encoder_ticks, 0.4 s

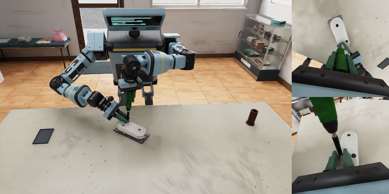R joints 74 47 -61 114 -103 36 -21, 502 -58 67, 30 82 -49, 94 -34 2, 21. L joints 128 8 -87 81 100 -90 94, 509 -38 201, -3 -9 -100, 34 -94 8, 30. Torso joints 359. Camera 1402 -4 785, -84 5 -54, 6 100 0
2887,2577,1353,3342,872,2455,1804,21,3508,2136,1058,2971,3190,1019,3118,30,359

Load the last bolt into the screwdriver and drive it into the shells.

2886,2575,1349,3336,874,2461,1804,21,3505,2135,1057,2972,3187,1021,3120,0,359
